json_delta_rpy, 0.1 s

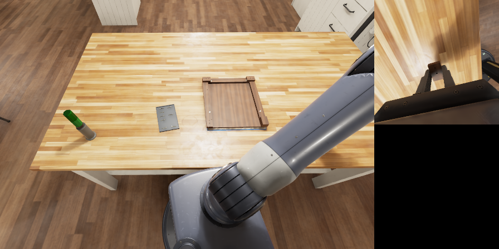R 243 -485 825, 0 -1 -100, -98 20 0, 28. Base. Camera 6 137 1481, 50 -11 -86, -22 -98 0

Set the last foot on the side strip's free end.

{"arm": {"position": {"x": 8.4, "y": 21.6, "z": 0.4}, "rotation": {"roll": 0.1, "pitch": -0.1, "yaw": 4.5}, "grip": 0.16}}
